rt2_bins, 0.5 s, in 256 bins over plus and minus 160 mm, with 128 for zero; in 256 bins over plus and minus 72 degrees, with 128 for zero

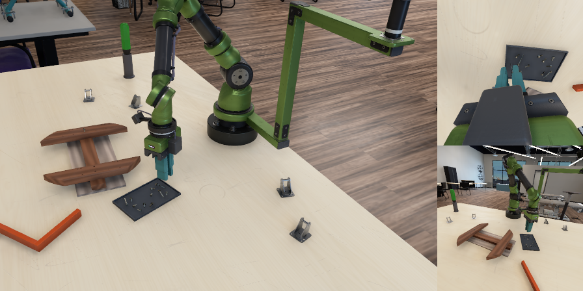R 312 185 55, -1 0 -100, 83 56 0, 13. Camera 602 977 674, -42 -74 -54, -88 47 3

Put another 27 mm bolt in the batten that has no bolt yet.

0 140 111 105 128 128 129 201
